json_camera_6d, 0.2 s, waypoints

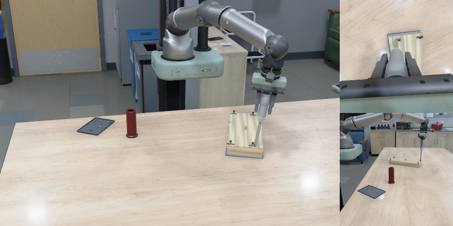R 322 -13 1518, -11 91 41, -98 -17 12, 35. Base. Camera 771, 0 -92 -39
{"arm": {"position": [0.322, -0.013, 1.518], "rotation": [-0.175, 0.389, -0.904, -0.979, -0.169, 0.117], "gripper": 0.035}, "base": [0.000, 0.000, 0.000]}

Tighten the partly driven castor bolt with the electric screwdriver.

{"arm": {"position": [0.322, -0.009, 1.520], "rotation": [-0.174, 0.389, -0.904, -0.979, -0.169, 0.116], "gripper": 0.025}, "base": [0.000, 0.000, 0.000]}
